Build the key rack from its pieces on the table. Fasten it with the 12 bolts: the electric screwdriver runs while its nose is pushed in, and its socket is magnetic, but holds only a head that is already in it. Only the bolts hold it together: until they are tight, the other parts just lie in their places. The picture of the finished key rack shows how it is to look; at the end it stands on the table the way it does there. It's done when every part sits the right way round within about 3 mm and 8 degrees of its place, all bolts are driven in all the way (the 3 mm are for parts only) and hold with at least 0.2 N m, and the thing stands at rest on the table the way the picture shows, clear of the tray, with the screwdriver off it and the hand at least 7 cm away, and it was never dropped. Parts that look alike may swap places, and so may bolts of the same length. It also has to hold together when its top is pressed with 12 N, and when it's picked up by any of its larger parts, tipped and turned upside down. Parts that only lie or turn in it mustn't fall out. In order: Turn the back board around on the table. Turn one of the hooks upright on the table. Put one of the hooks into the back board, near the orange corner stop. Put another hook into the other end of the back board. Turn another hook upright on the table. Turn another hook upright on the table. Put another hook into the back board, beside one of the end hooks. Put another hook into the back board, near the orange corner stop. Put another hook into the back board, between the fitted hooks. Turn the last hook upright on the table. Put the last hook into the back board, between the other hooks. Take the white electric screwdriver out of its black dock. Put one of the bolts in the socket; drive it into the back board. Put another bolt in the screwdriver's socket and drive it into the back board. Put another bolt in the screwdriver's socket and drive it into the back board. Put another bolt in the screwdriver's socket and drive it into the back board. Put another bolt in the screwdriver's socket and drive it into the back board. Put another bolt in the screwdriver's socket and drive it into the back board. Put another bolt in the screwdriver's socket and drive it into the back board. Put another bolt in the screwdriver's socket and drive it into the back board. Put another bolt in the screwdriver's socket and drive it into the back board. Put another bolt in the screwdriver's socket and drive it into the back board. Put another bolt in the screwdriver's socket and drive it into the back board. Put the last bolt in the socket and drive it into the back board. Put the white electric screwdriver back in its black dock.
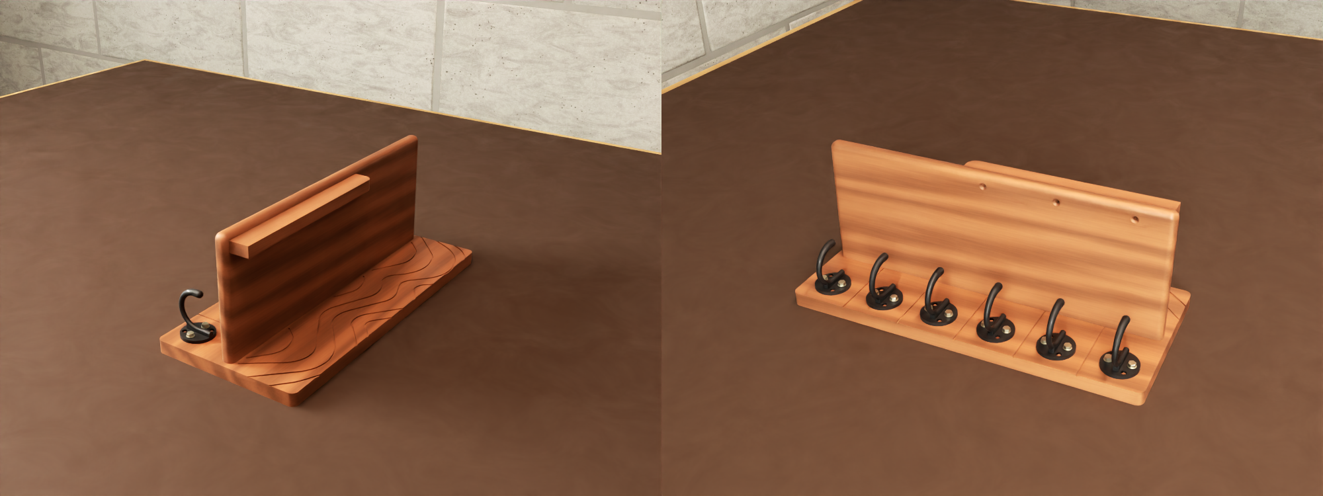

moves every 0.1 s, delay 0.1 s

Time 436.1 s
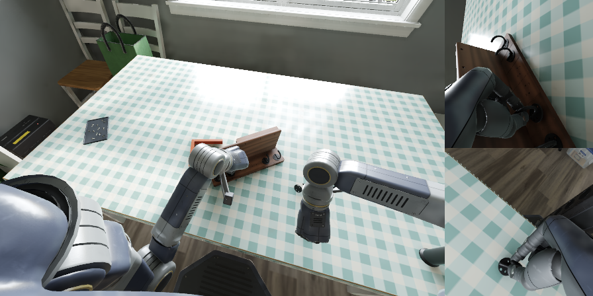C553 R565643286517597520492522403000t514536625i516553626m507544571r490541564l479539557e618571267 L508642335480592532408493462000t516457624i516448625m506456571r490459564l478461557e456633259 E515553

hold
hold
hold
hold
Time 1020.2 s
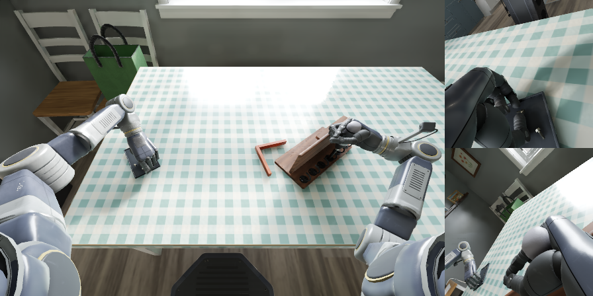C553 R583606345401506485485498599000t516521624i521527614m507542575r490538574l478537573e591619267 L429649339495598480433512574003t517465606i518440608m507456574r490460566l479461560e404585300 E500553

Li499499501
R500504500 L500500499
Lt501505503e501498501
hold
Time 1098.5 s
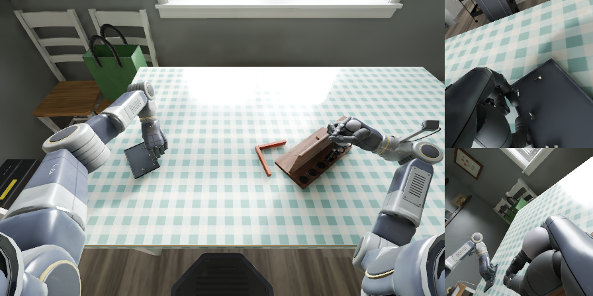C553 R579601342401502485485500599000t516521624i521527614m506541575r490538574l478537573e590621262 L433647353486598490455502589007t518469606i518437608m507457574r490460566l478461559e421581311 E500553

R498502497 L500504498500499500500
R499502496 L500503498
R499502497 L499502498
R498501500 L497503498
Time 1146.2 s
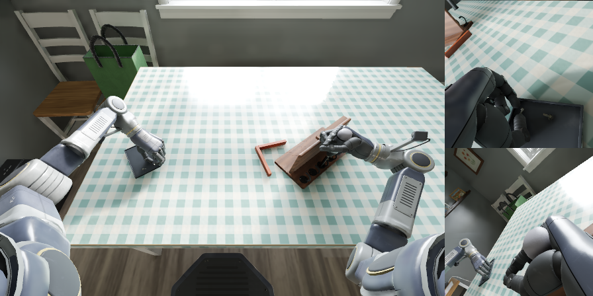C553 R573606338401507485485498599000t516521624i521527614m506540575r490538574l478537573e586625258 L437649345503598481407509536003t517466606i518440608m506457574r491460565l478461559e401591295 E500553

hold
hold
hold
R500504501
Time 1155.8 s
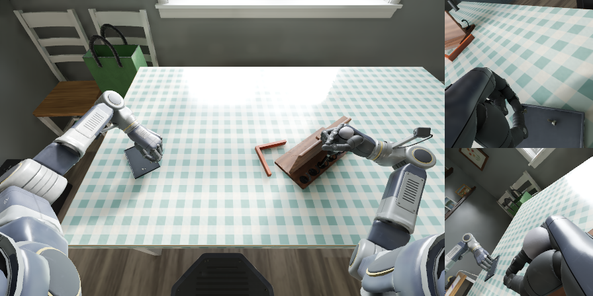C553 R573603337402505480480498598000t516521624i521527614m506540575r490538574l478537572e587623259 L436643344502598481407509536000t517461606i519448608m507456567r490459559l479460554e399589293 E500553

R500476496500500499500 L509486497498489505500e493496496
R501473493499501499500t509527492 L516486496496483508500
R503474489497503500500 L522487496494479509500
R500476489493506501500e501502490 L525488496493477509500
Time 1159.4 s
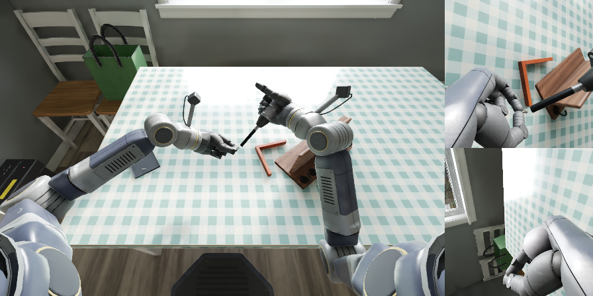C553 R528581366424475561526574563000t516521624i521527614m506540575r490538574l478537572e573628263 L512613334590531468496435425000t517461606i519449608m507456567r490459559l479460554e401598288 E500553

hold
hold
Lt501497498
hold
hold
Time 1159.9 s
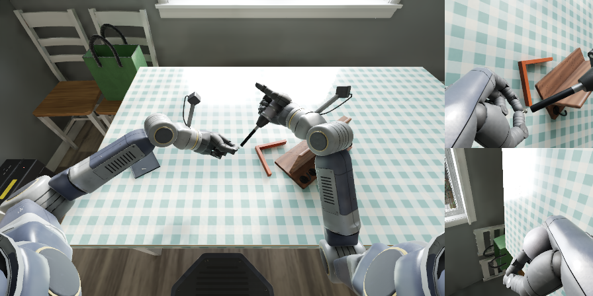C553 R528581366424475561526574563000t516521624i521527614m506540575r490538574l478537572e573628263 L512613334590531468496435425000t517461606i519449608m507456567r490459559l479460554e401598288 E500553

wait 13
R499499499
R497500498
R496501498
R496501498i503486488
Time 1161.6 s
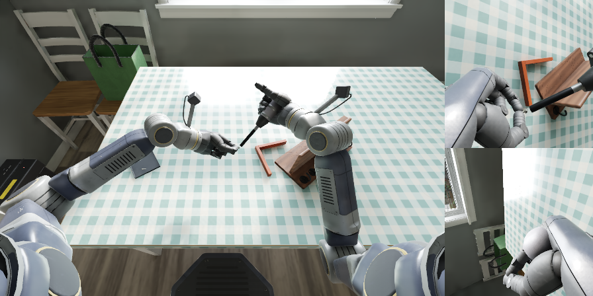C553 R528581366424475561526574563000t516521624i521527614m506540575r490538574l478537572e572628263 L512613334590531468496435425000t517461606i519449608m507456567r490459559l479460554e401598288 E500553

R498500499
R499499499
Ri503485487
R500500499
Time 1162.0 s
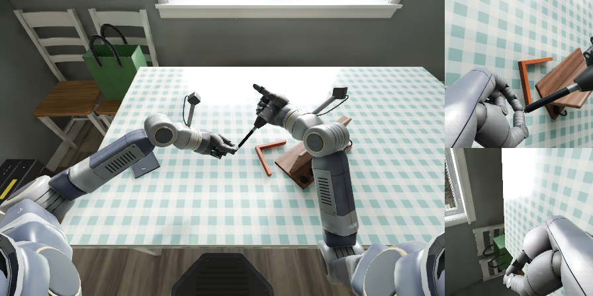C553 R527582365425475561526574563000t515522624i521527614m506540575r490538574l478537572e572628263 L512613334590531468496435425000t517461606i519449608m507456567r490459559l479460554e401598288 E500553

hold
Rt509525493i504484486
R499498499
R499498498
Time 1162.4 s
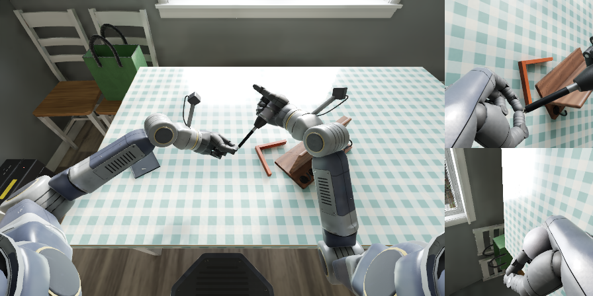C553 R527582366424475561526574563000t515522624i521528615m506540575r490538574l478537572e572628263 L512613334590531468496435425000t517461606i519449608m507456567r490459559l479460554e401598288 E500553

R500499497
R500500497
R500500498
R499500499
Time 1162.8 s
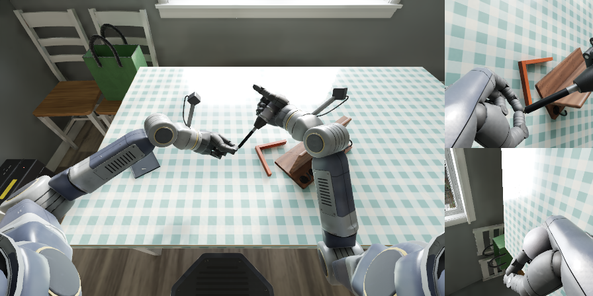C553 R526582365424475561526574563000t515522624i521528615m506540575r490538574l478537572e572629262 L512613334590531468496435425000t517461606i519449608m507456567r490459559l479460554e401598288 E500553

R499500500
hold
R499499498
hold
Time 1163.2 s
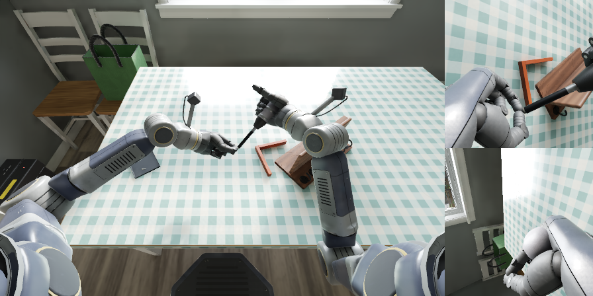C553 R526582365424475560526574563000t515522624i521528615m506540575r490538574l478537572e572628262 L512613334590531468496435425000t517461606i519449608m507456567r490459559l479460554e401598288 E500553

R500499497
hold
R499500498
hold
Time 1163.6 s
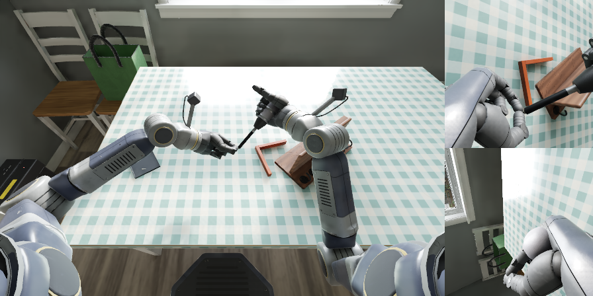C553 R526582365424475560526574563000t515522624i521528614m506540575r490538574l478537572e571629262 L512613334590531468496435425000t517461606i519449608m507456567r490459559l479460554e401598288 E500553

R499500499
R500499500
R501498500 L501499499
R502497501
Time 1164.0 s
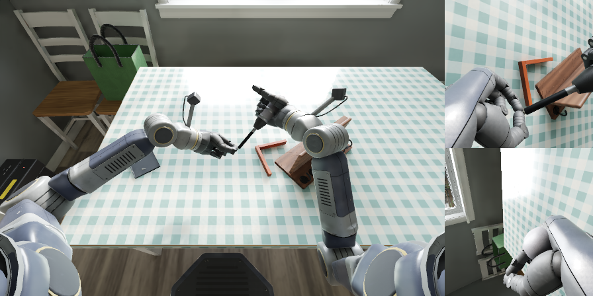C553 R526582365424475560526574563000t515522624i521527614m506540575r490538574l478537572e572629262 L512613334590531468496435424000t517461606i519448608m507456567r490459559l479460554e401598288 E500553

R503496501
hold
hold
hold
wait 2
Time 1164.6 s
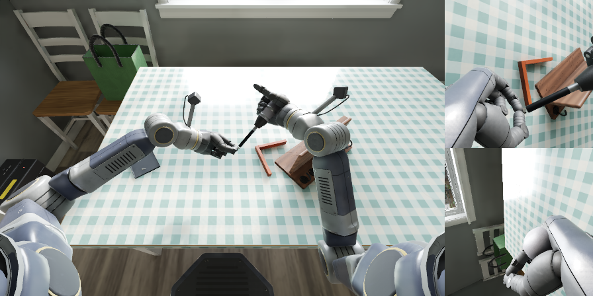C553 R527582366424475560526574563000t515522624i521527614m506540575r490538574l478537572e572628263 L513613334590531468496435425000t518461606i519448608m507456567r490459559l479460554e401598288 E500553

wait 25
Rt508526492
hold
hold
hold
hold
hold
hold
hold
hold
hold
R500499499499500499500
R500501499497502498500t509527493
R501502499496504497500
R500501498 Lt500497498
R498500498t509527492
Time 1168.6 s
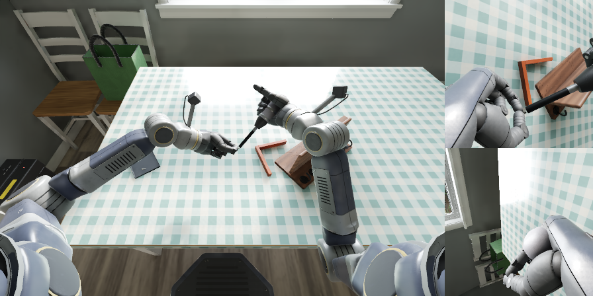C553 R527582366426478563529575560000t515521624i521527614m506540575r490538574l478537572e572628264 L513613334590531468496435425000t518461606i519448608m507456567r490459559l479460554e401598288 E500553

hold
R499500498
R500500499
hold
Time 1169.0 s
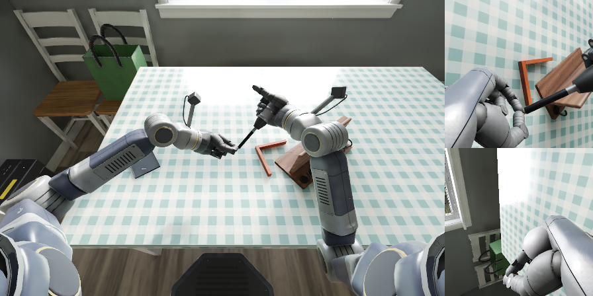C553 R527583365426479564530575559000t515521624i521527614m506540575r490538574l478537572e572628264 L512613334590531468496435425000t517461606i519448608m507456567r490459559l479460554e401598288 E500553

hold
R499499500
R499499499
R500499498
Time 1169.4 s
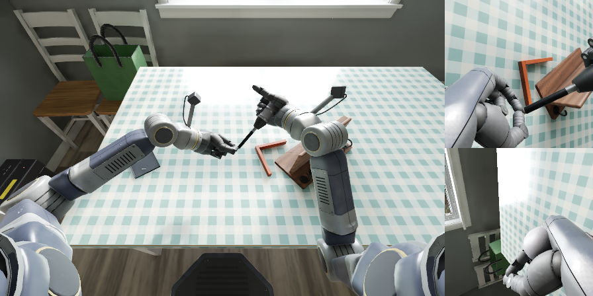C553 R527583366426479564530575559000t516521624i521527614m506540575r490538574l478537572e572628264 L512613334590531468496435425000t517461606i519448608m507456567r490459559l479460554e401598288 E500553

hold
R500500499
R500500500
hold
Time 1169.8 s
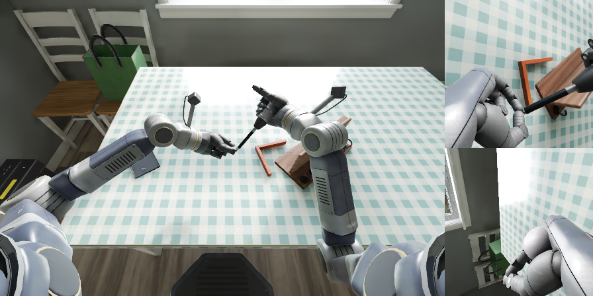C553 R527583366426479564530575559000t516521624i521527614m506540575r490538574l478537572e572628264 L512613334590531468496435425000t517461606i519448608m507456567r490459559l479460554e401598288 E500553

R499499499
R499498498
R499499497
R500499496500500500500 Lt501497499
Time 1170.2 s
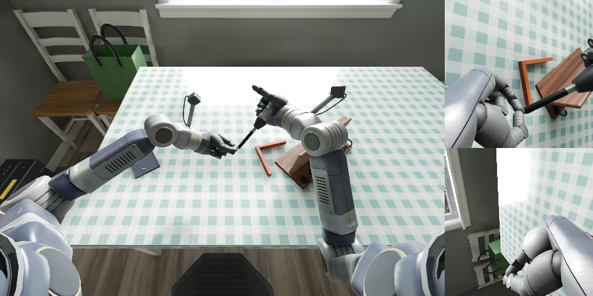C553 R527583366426480564530575559000t516521624i521527614m506540575r490538574l478537572e572628264 L512613334590531468496435425000t517461606i519448608m507456567r490459559l479460554e401598288 E500553

R499498496503496503500
R499498497505496504500e500502490
R501503500496504497500i503486487
R502506502489510491500
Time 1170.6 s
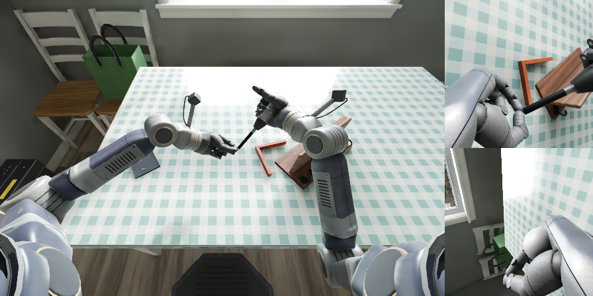C553 R526583365425475561526574562000t516521624i521527614m506540574r490538574l478537572e571629261 L512614334590531468496435425000t517461606i519448608m507456567r490459559l479460554e401599288 E500553

R500501501495505496500
R499496498503497502500
R500495497504496503500
R502496499
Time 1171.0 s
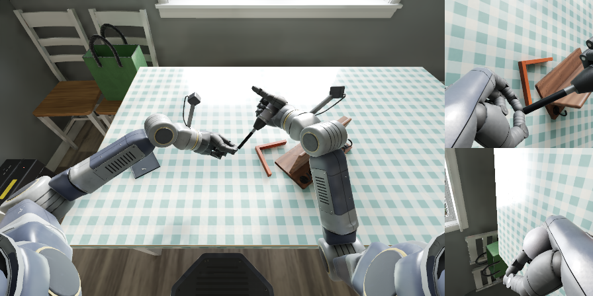C553 R527584365426481564531575558000t516521624i521527614m506540574r490538574l478537572e573628264 L513613334590531468496435425000t517461606i519448609m507456567r490459559l479460554e401599288 E500553

R502497500
R502497500 Lt500497498
R501497500
hold
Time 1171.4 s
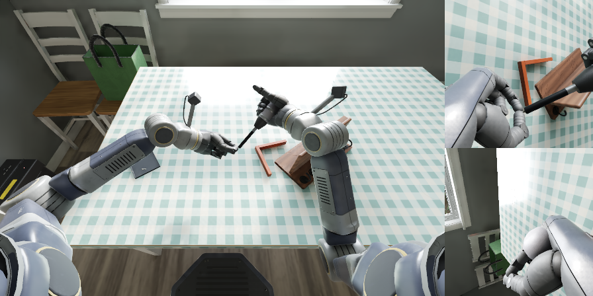C553 R527583366426479564530575559000t516521624i521527614m506540574r490538574l478537572e573628264 L513613334590531468496435424000t518461606i519448608m507456567r490459559l479460554e401598288 E500553

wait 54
Rt510527492
hold
hold
Rt509527492
hold
hold
hold
hold
hold
Ri503486488
hold
Ri503486487
Ri503485486
hold
hold
hold
hold
hold
hold
hold
Rt508527492
hold
hold
hold
hold
hold
hold
hold
hold
hold
hold
hold
hold
hold
hold
hold
hold
hold
hold
hold
hold
hold
hold
hold
hold
hold
hold
hold
hold
hold
hold
hold
hold
hold
hold
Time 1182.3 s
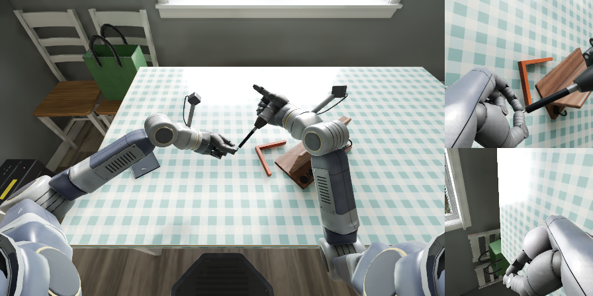C553 R527583366426479564530575559000t516522624i521527614m506540574r490538574l478537572e573628264 L513613334590531468496435425000t517461606i519448608m507456567r490459559l479460554e401598288 E500553

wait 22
Ri503485486
hold
hold
hold
hold
Li501502499
hold
hold
Li500502499
hold
hold
